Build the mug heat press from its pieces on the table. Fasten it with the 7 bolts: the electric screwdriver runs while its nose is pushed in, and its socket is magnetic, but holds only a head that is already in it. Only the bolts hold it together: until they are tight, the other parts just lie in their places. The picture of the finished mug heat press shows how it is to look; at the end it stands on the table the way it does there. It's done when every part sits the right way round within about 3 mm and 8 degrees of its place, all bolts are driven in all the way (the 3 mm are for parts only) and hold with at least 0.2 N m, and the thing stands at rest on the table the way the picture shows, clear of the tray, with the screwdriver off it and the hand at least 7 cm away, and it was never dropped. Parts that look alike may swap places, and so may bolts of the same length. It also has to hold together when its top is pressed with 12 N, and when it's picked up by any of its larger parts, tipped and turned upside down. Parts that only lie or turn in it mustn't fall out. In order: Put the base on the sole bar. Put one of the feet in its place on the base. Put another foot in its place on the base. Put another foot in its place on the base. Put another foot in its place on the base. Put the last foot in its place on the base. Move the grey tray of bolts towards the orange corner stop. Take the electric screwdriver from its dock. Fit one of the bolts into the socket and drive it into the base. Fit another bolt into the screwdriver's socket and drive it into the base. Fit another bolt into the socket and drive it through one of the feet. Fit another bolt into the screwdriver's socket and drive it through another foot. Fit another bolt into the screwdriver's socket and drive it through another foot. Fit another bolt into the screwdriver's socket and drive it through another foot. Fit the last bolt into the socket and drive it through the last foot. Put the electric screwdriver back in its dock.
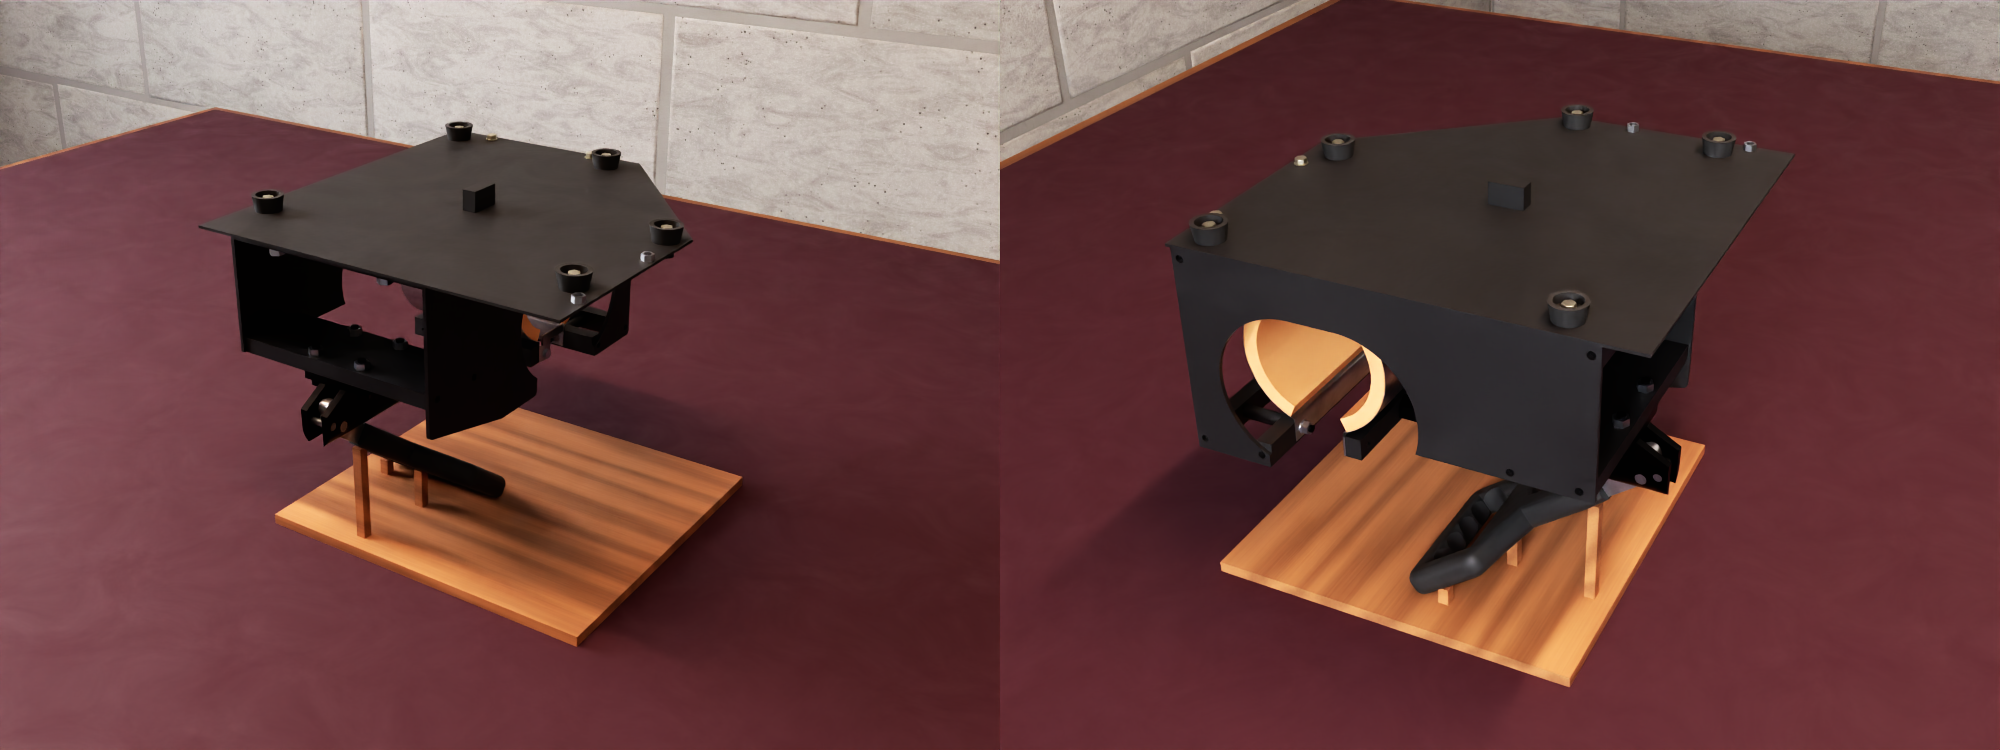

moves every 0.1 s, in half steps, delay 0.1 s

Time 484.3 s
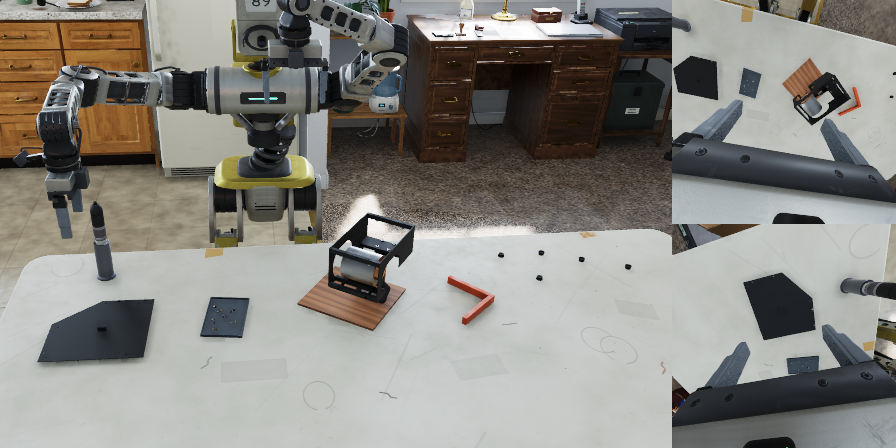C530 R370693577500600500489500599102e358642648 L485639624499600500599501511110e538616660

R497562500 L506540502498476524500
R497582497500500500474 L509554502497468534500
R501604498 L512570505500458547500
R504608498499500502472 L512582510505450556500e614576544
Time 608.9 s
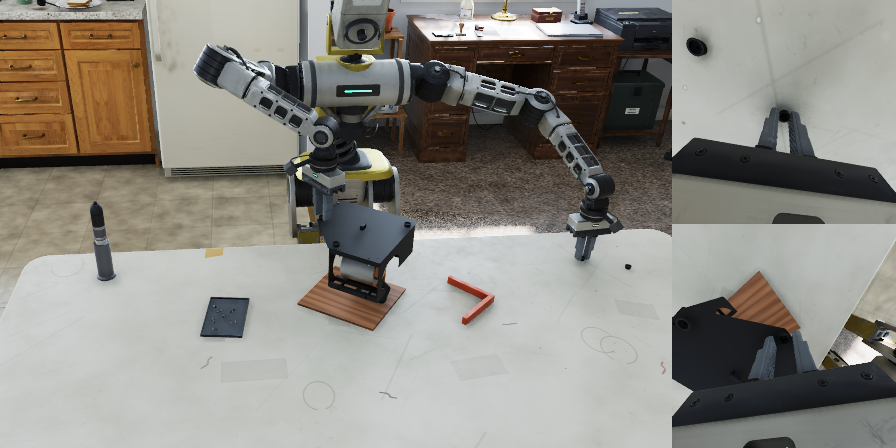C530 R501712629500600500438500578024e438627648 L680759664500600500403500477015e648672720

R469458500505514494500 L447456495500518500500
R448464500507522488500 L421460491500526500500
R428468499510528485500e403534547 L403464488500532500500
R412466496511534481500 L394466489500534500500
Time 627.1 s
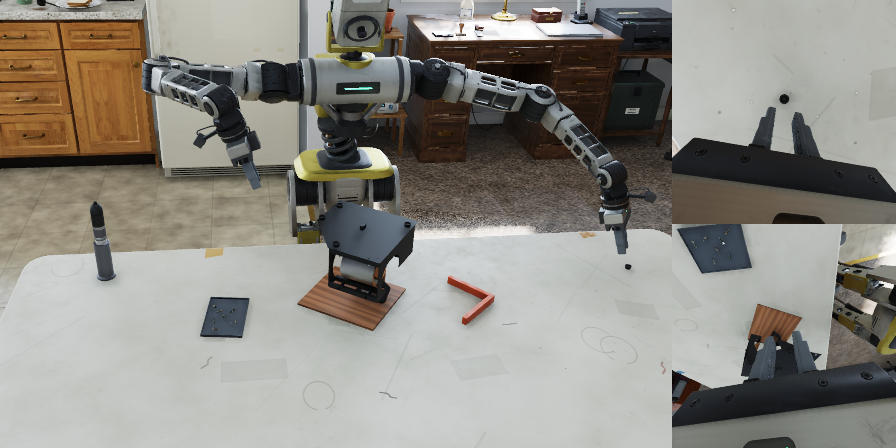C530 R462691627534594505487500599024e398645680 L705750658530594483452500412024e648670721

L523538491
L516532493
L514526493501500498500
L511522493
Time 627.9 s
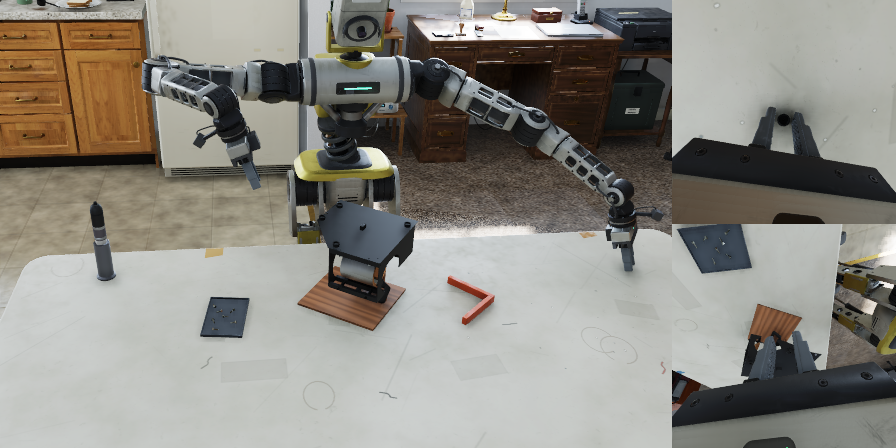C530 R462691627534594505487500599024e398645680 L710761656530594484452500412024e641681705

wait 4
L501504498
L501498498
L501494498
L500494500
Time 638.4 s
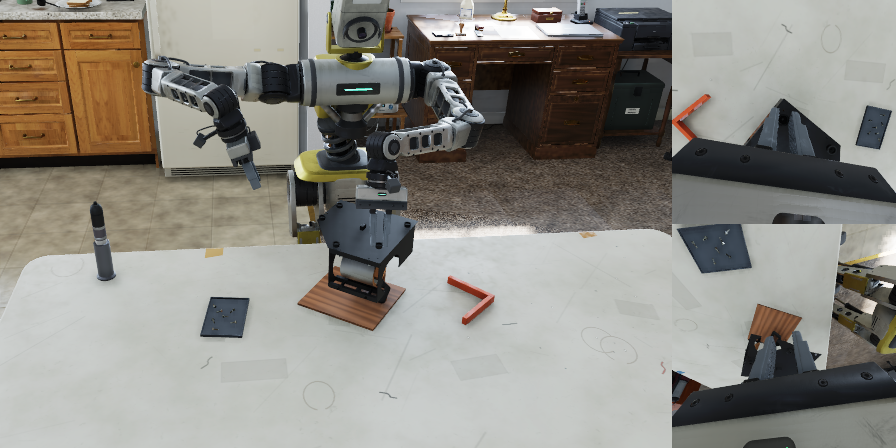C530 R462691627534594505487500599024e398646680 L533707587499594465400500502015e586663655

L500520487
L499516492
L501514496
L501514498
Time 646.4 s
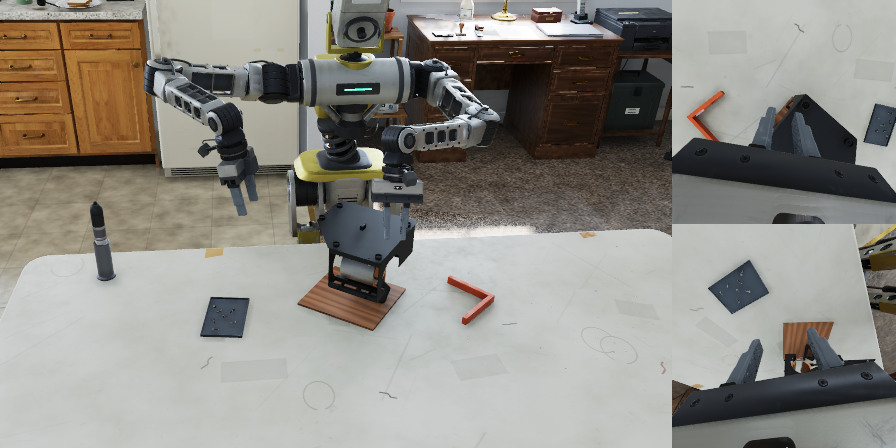C530 R457704616519598495532499595065e401644675 L544705592500594466400500501024e598663658

R468580439516586521500 L588488566502494501500
R470582443520584520514 L588488566
R470576449521578515500 L592488565503496500500
R473568454519570511515 L596486563503496500500
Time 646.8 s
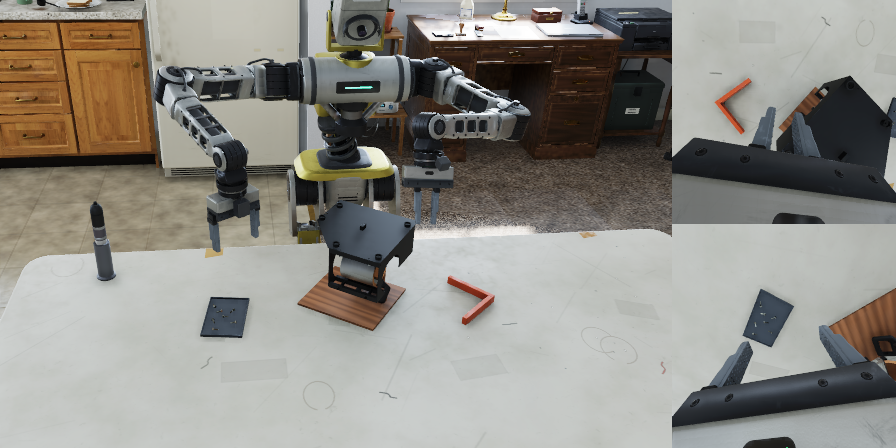C530 R451721603500600501581499558095e412646660 L563702606501594465400500497024e618663669

R480560465516560509500 L596484563501496498500
R488552471515550504500 L596484563501496498500
R492546475512540502500 L596486563503494500500
R493542481510532501500 L598488564
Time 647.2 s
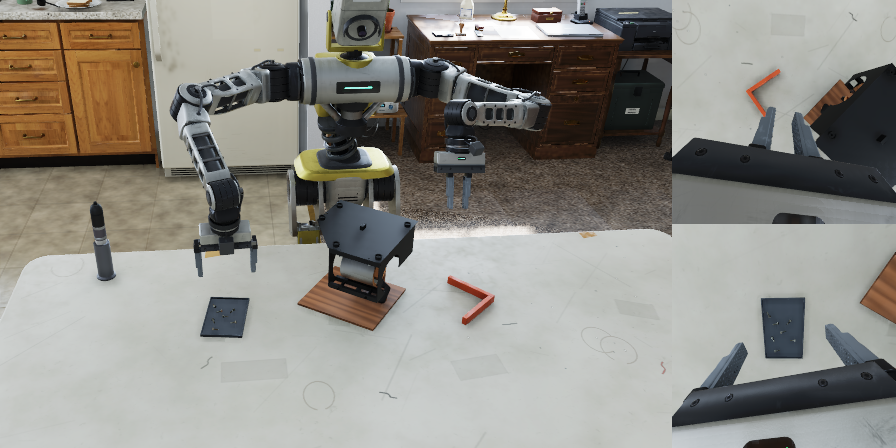C530 R447734595498599516599500516110e424653649 L583698619502594465400500494024e635662685

R496538489506520500500 L596484563500496500500
R500530494502510501500 L595482561500496500500
R500516497 L589484562501496498500
L586488559503496500500
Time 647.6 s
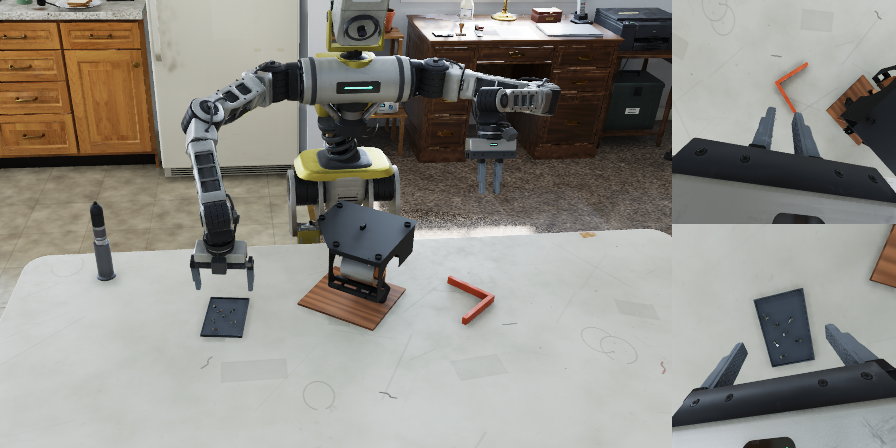C530 R446742592500598521600500499110e430659645 L603695633503594466400500491024e646660707

L577490552502496501500
R500500500 L566490543500496500500
L548494530
L532496521
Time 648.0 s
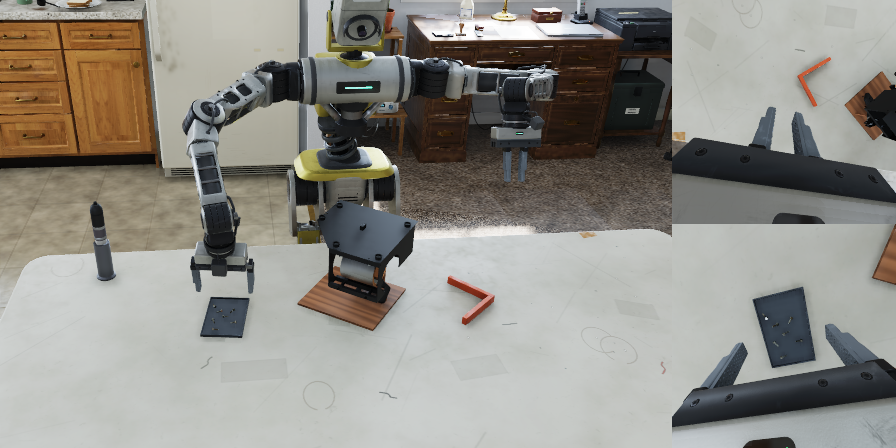C530 R446743592500598521600500499110e430660645 L618693643504594466401500489024e649657726

L517498511
hold
hold
hold
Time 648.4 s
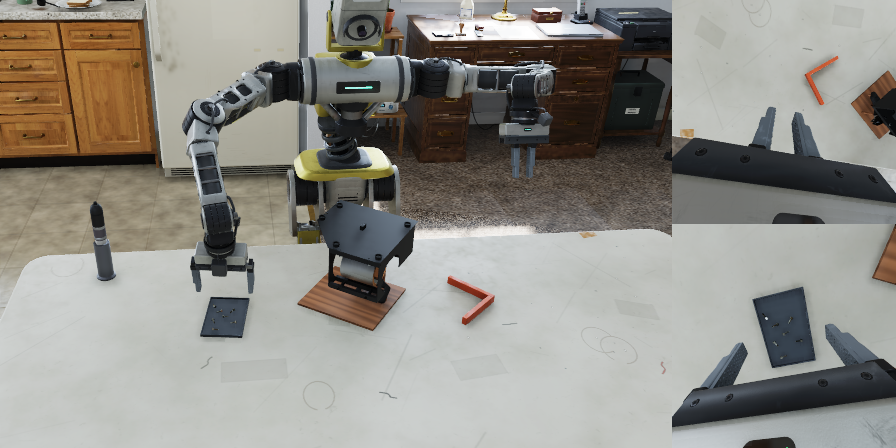C530 R446743592500598521600500499110e430660645 L624692647504594466401500488024e649656731

hold
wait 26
R501508498
R503524497
R503540497
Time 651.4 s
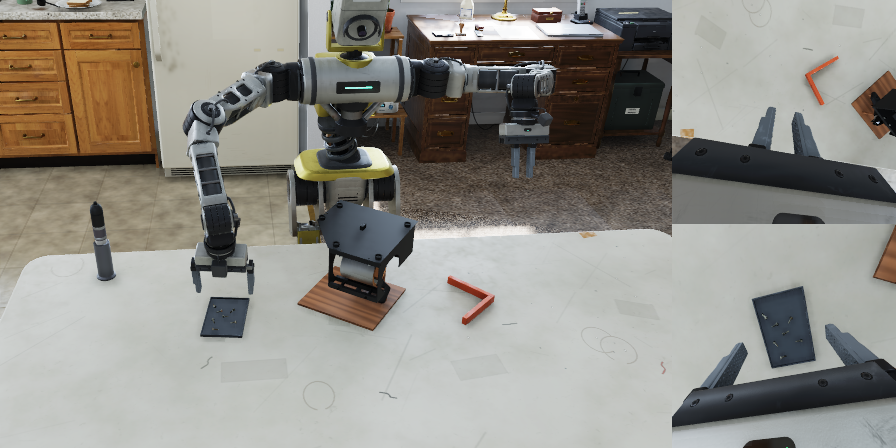C530 R446743592500598521600500499110e430660645 L624692647504594466401500488024e649656731

R497554497
R497554497
R498544496
R503534497
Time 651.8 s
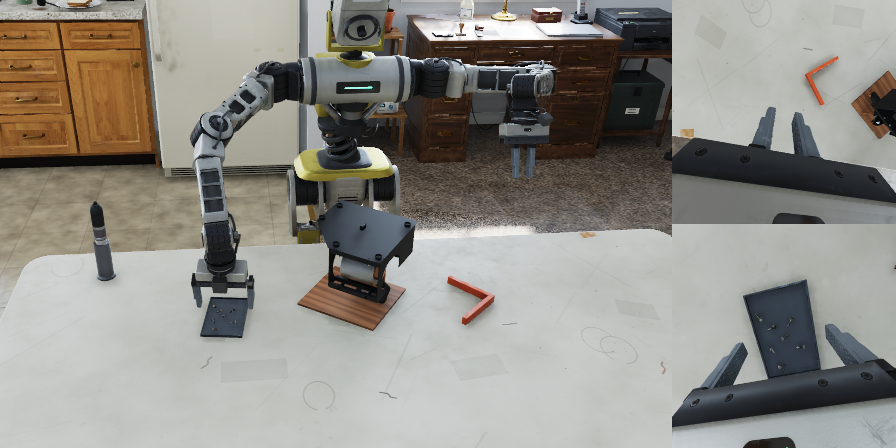C530 R446755591500598521600500499110e435667643 L624692647504594466401500488024e649656731

R503530500
R502524501
R499516502
R499508502
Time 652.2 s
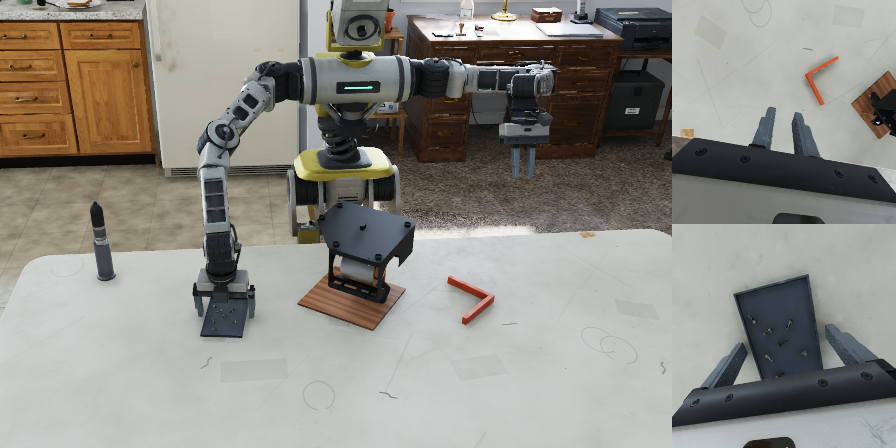C530 R446760591500598521600500499110e438672643 L624692647504594466401500488024e649656731

hold
hold
R498500499500500500460
R498500499501500498460
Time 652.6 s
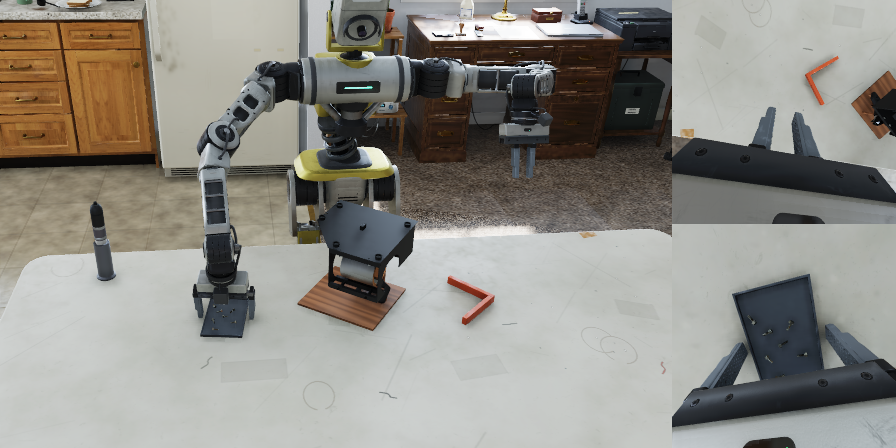C530 R446761591500598521600500499105e438673643 L624692647504594466401500488024e649656731

R501500498501500498460
R501500498500500500490
R501500498500500500490
R501500498500500500490
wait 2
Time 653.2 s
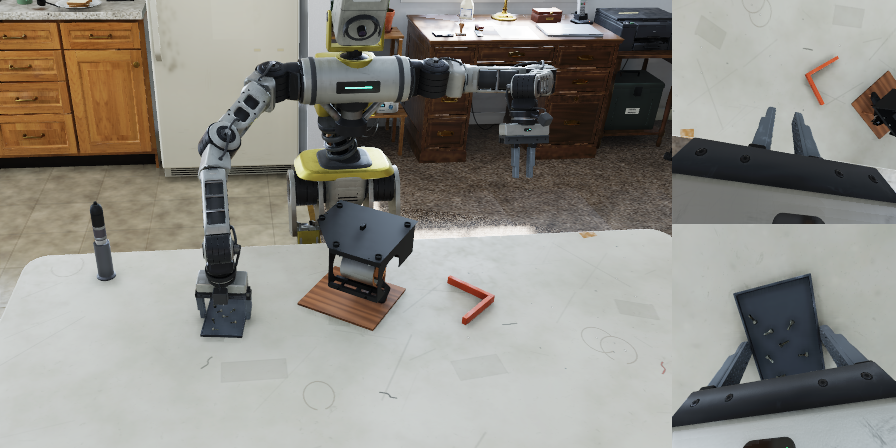C530 R445761591500598521600500499096e439673643 L624692647504594466401500488024e649656731

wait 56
R501496498
R500484500
R503464500498498499500
R504440498500494497500
R508420499498486496500
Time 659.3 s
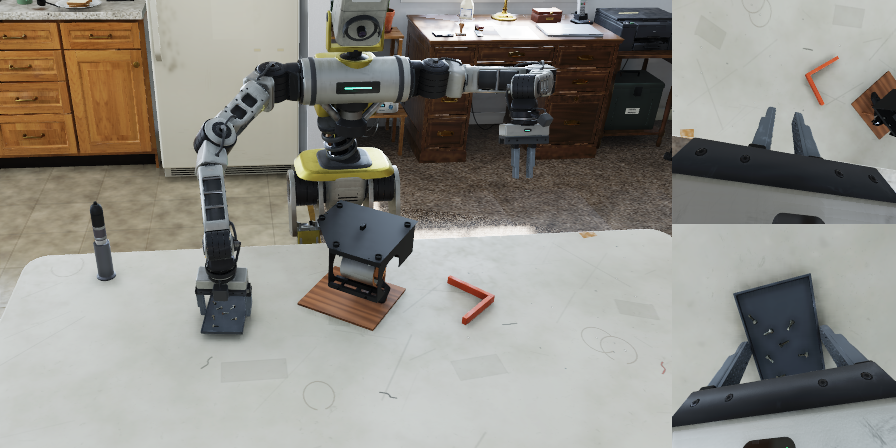C530 R446757591500598521600500500096e437671643 L624692647504594466401500488024e649656731

R514414499498474493500e475442505
R518412497498462490500 Le501502498
R521410494498454487500e486452504
R522408495499452489500 Le500510497
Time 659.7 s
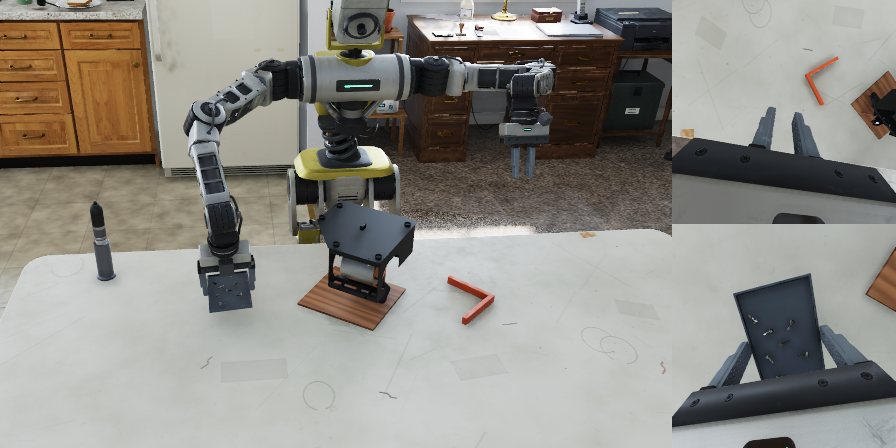C530 R449740591501598519597494523096e431660644 L624692647504594466401500488024e649655731

R524400494496452489500e493450505
R523408498496452489500 Le500510497
R524400497496452486500
R527402499496450486500
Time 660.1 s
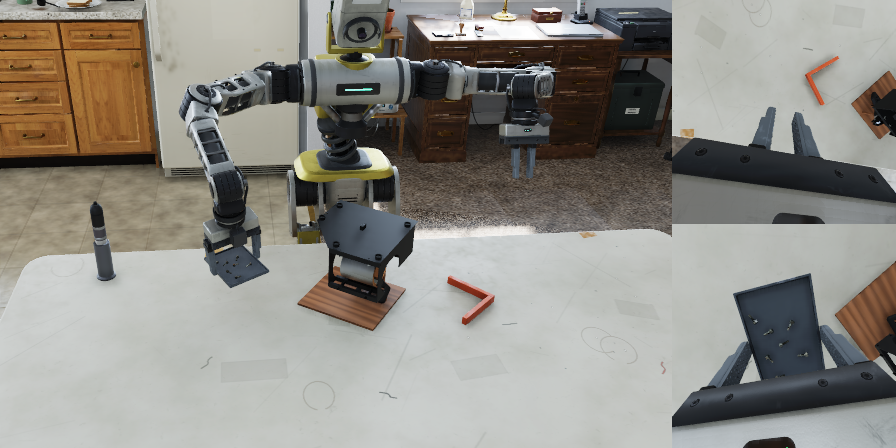C530 R454721590502598518582488556096e429650646 L624692647504594466401500488024e649658730

R533410499496446489500
R545412496495444488500
R561422499495442488500
R573436504495440488500
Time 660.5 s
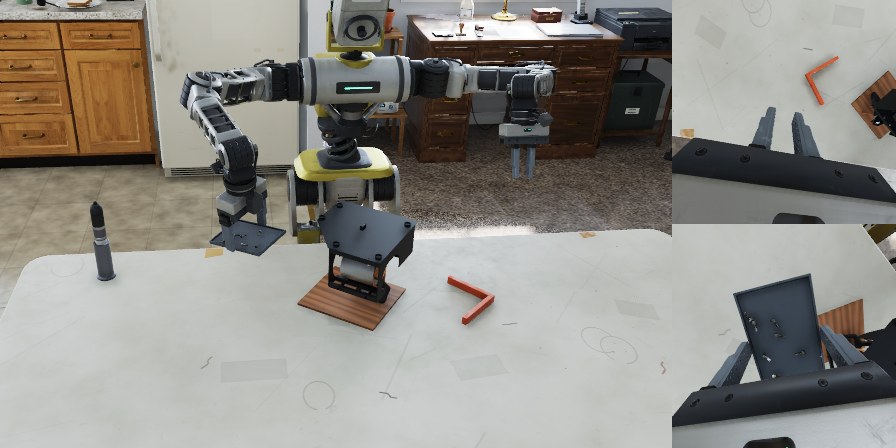C530 R461703590505599516551484584096e429643647 L624692647504594466401500488024e649657731

R584462506493444489500
R587482508493448489500
R589490512495450490500
R592492518495450490500
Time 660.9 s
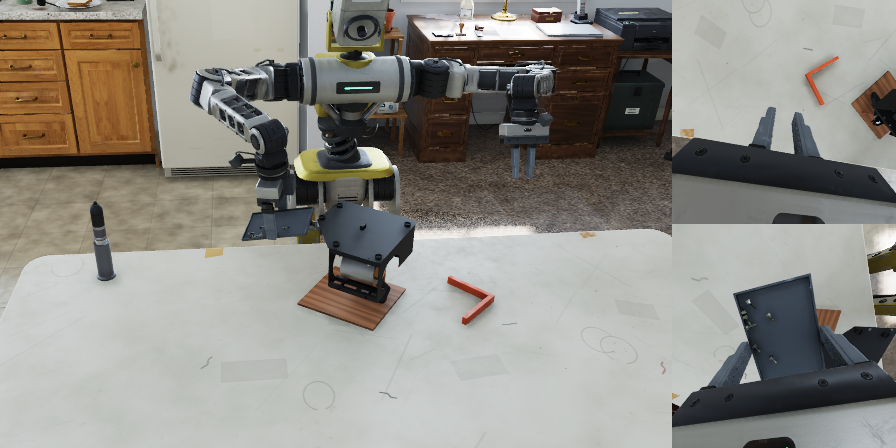C530 R479697591506599514511485598096e435640644 L624692647504594466401500488024e649657731

R597498519495452490500
R595502520495452490500
R592498525492452491500e542496488
R586492531492452491500
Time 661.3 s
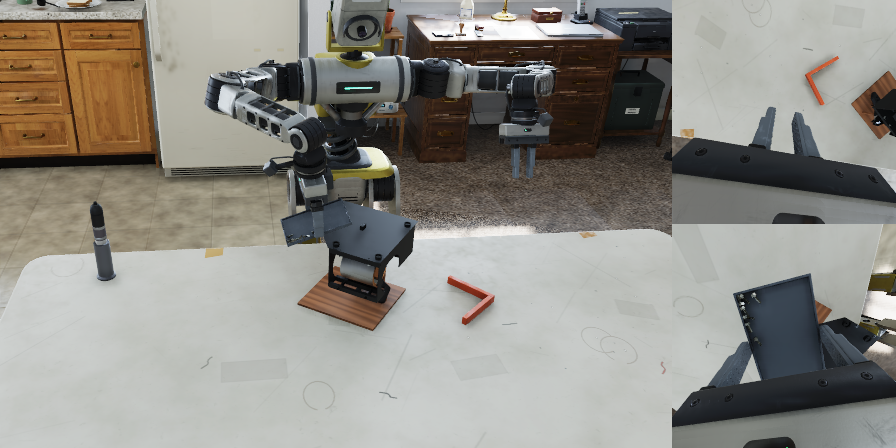C530 R500697595508599513474490596096e444641641 L624692647504594466401500488024e649657731

R584492534494452492500
R584494537494450492500
R583498541494450492500
R580496544494452492500
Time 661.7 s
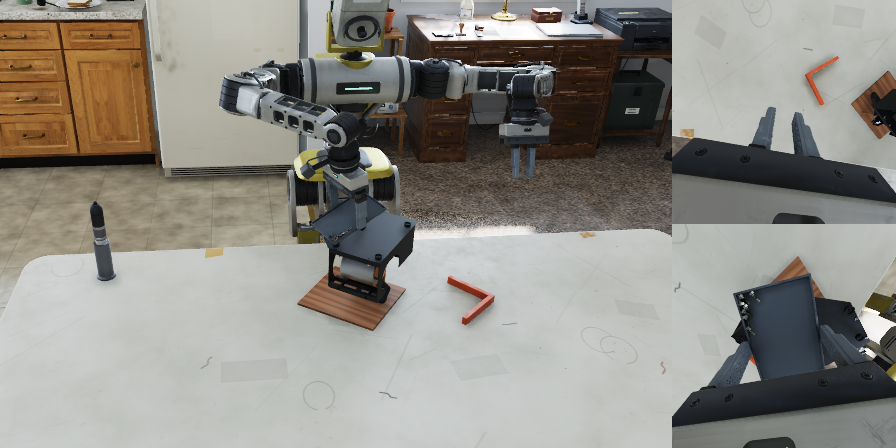C530 R518697603509599510440497580096e453640639 L624692647504594466401500488024e649657730

R581494547494452492500e542496496
R581492550491450492500
R578490553491450492500
R576488556492452494500
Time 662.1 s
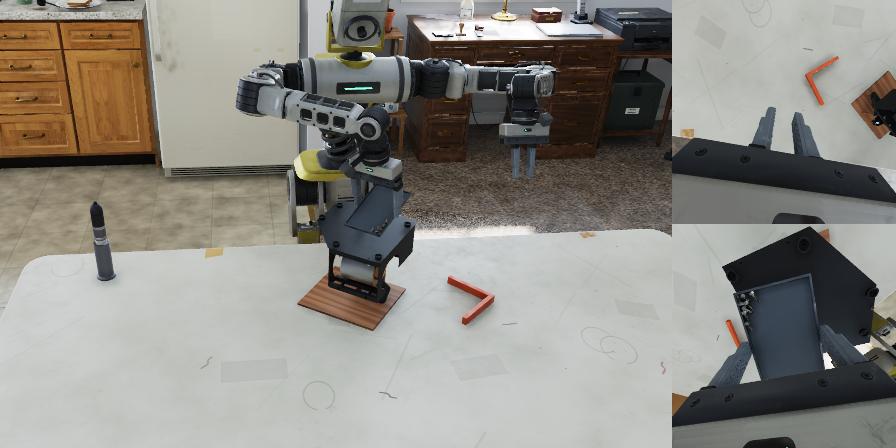C530 R535697613511599508415505552096e462640638 L624692647504594466401500488024e649657730

R572492558492452494500
R569494558492452494500
R566494558492452494500
R566494561492452494500e549494507
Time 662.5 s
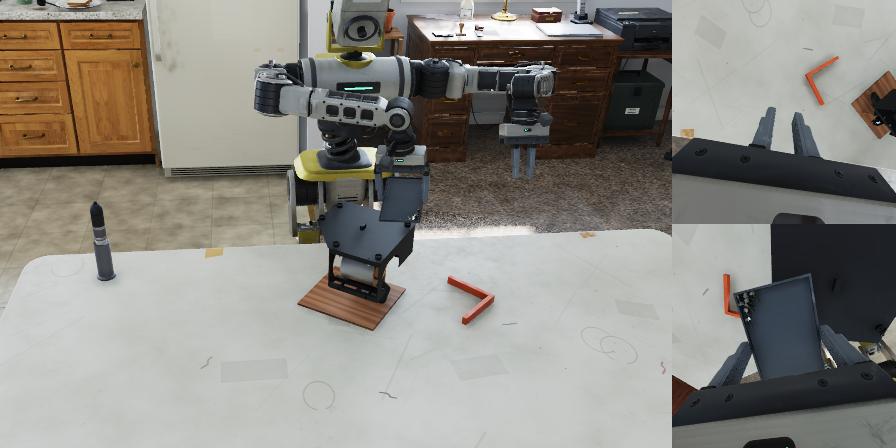C530 R550697625513599507402511518096e472641638 L624692647504594466401500488024e649657730

R563494571491450495500
R559496576490450494500
R556504573490448494500
R550518565490446494500
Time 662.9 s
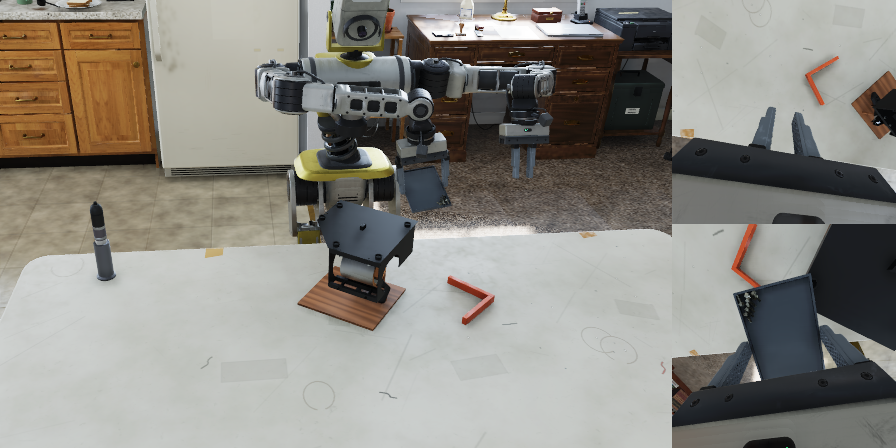C530 R564697640515599504403515480096e482640640 L624692647504594466401500488024e649657731

R542542559488442495500
R532562548488442495500
R526574538488444495500
R518578528488446495500
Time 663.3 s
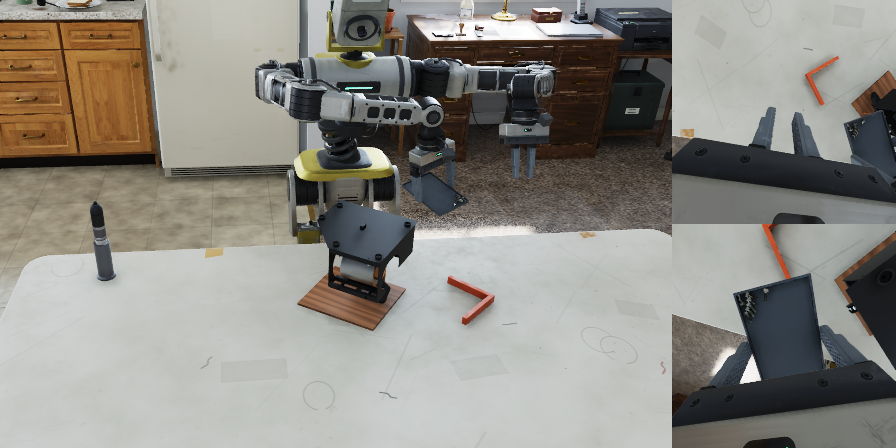C530 R573708652517599503422515440096e491645642 L624692647504594466401500488024e649657731

R512578526490448497500
R510578522490450497500
R510580519487452497500
R510582519487452497500
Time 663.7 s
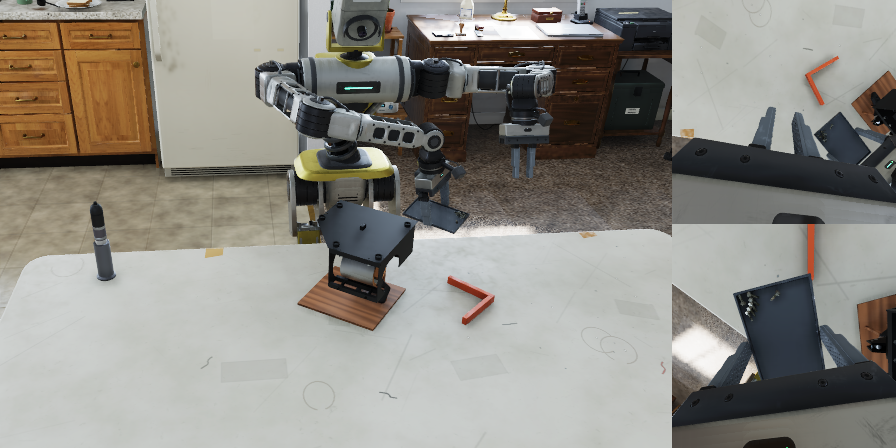C530 R576727657519598501451510413096e496655643 L624692647504594466401500488024e649657731

R509580518488456498500
R507572514491460498500
R505558512493468499500
R505544510493476499500
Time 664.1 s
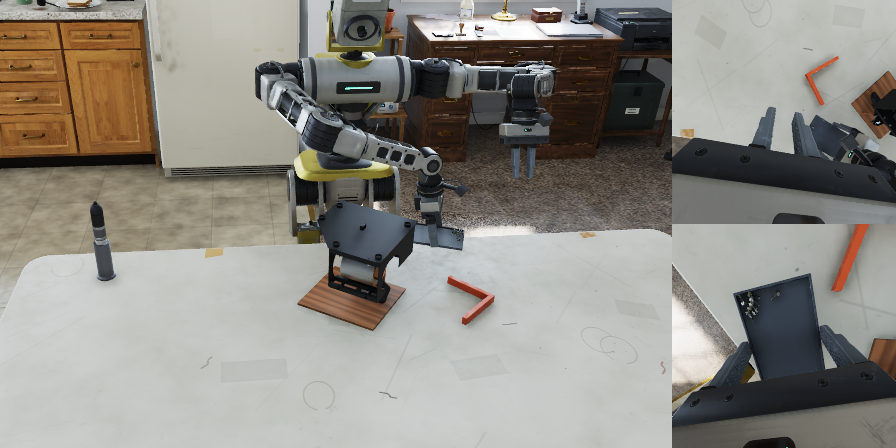C530 R578744661520598500482503402096e500665645 L624692647504594466401500488024e649657731

R501536508496482499500
R499534507496486499500
R497534503498492499500
R497530503498496499500
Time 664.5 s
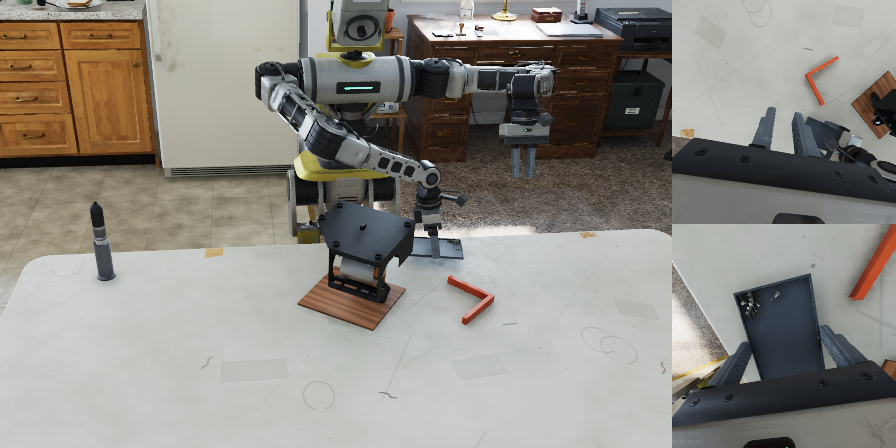C530 R578754662521598499494500400096e503670647 L624692647504594466401500488024e649657731

R496522502
R499512502500500500500
R500508500
R500508503
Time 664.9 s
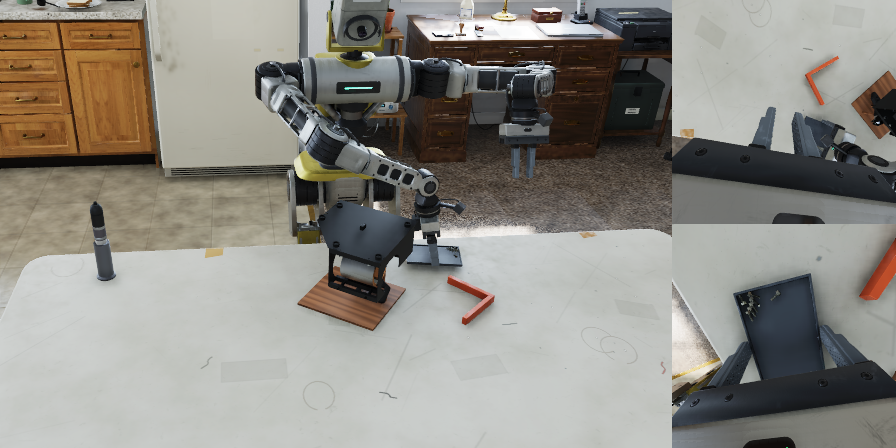C530 R578759662521598499495500400096e503674648 L624692647504594466401500488024e649657731

R502508501e497520503
R501506498
hold
R501508498498500499514
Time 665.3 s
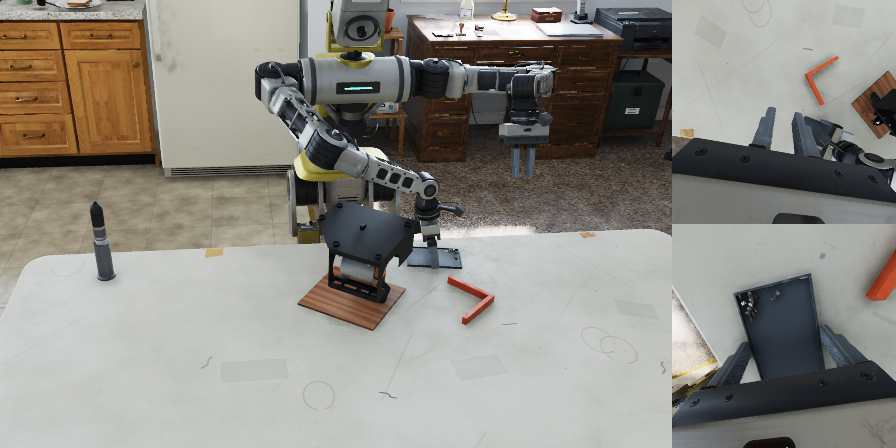C530 R578761663521598499496500400096e503677649 L624692647504594466401500488024e649657731

hold
hold
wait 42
R498500499
R498484499
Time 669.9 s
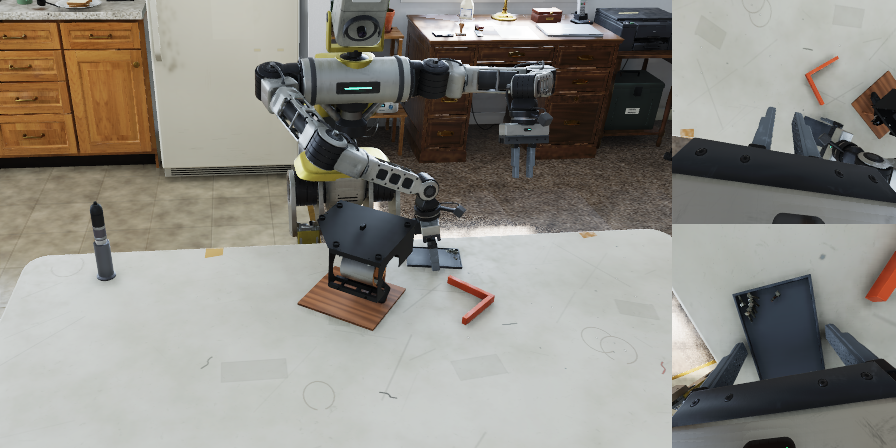C530 R578762662521598499496500400110e503677649 L624692647504594466401500488024e649657730

R497466497499502502500
R494446498500506500500
R490434497500512500500 L497502500
R484420491500520500500 L492510504500506500500
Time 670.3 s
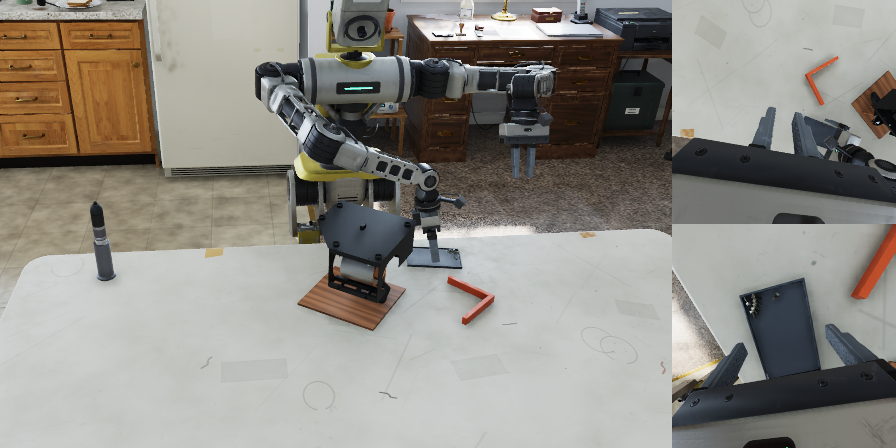C530 R577753662521598498493500400110e501673647 L624692647504594466401500488024e649657730

R480410486500526500500 L485524511500516500500
R479398482501530498500 L476538519500528500500
R476392479501534498500 L467552524500540500500
R474390478500536500500 L456566528500550500500
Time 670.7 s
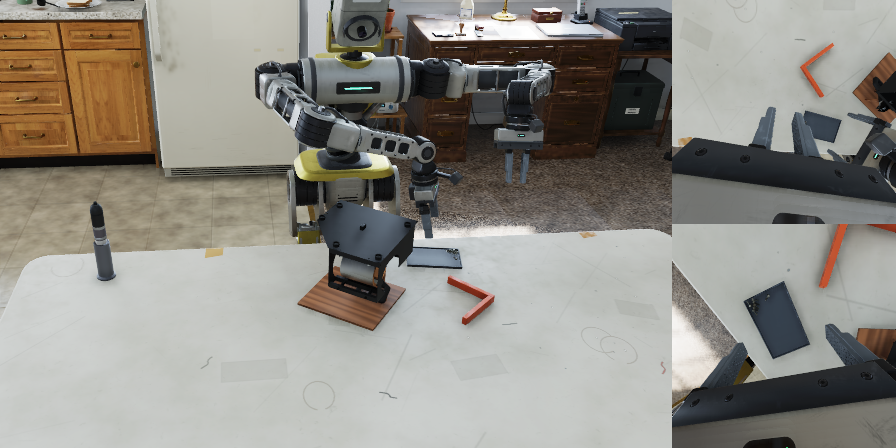C530 R573732659521597494473500404110e496661643 L620698650499594466400500503024e649657733

R473390480498536499500 L446578533500558500497
R471392481498536499500 L441586536500564500507
R464396480500538500500 L439588538500568500500
R451404472500540500500 L440590541502568501500
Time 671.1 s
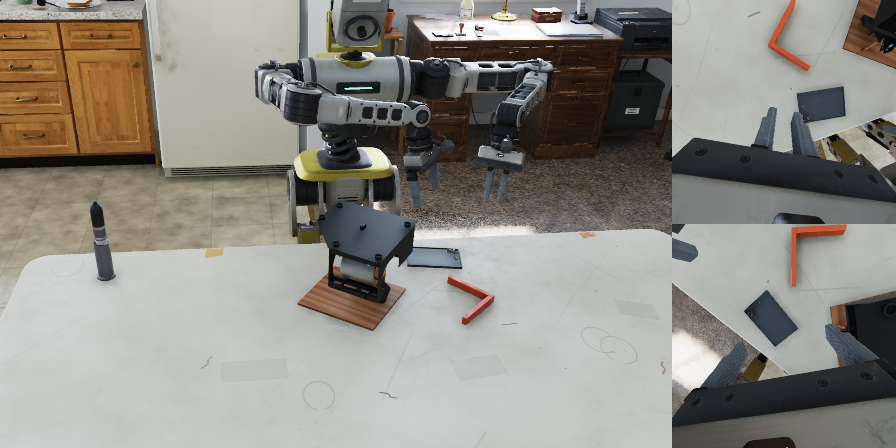C530 R567709654520597487448500415110e489646640 L608715657485594470411501546021e649657738

R434416460498542499500 L440590543502568501496
R417438453498542499500 L441586542500566500500
R402462452498540499500 L444580539499560502500
R391486453500538500500 L452568532500550500500
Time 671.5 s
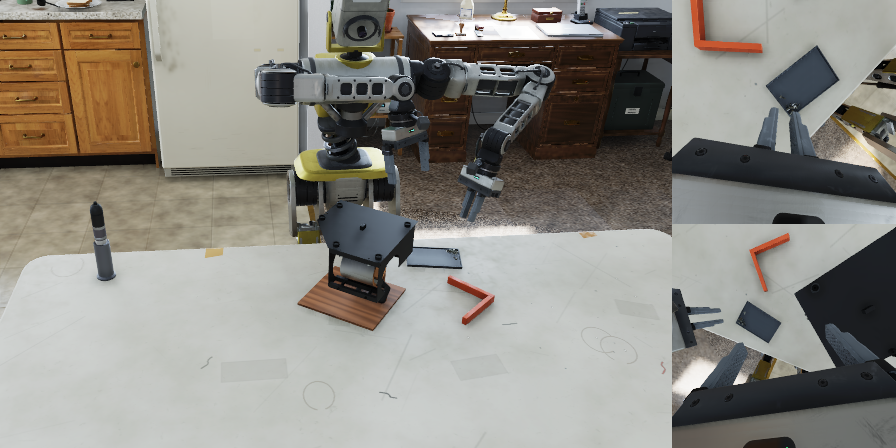C530 R551693646516597481424500435110e475636640 L596734666472594481444500583017e649660735

R388498456500536500500 L460552526500540500500
R390502460499534502500 L473538519500530500500e499514476
R392502464497534500500 L486526514500520500500
R389500464497536500500 L493512505
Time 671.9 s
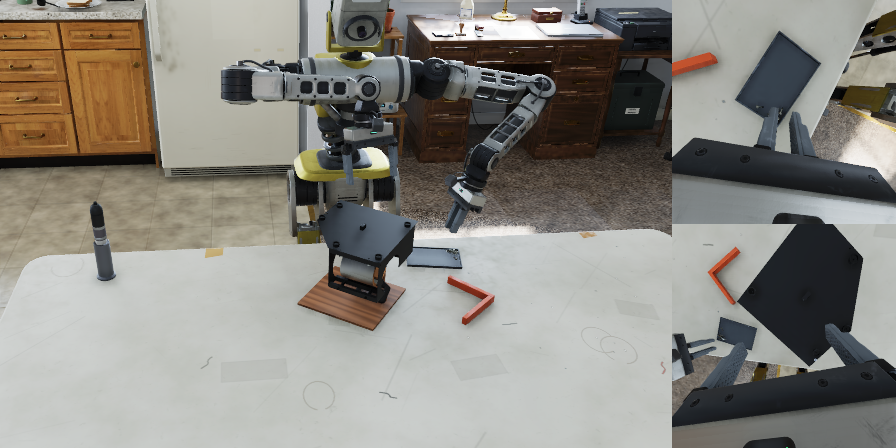C530 R528692637511596476410500457110e453635640 L588745671468594489468500595017e649665729

R385500466500536500500
R388500468500534500500
R388500471499534502500
R387500476499536502500
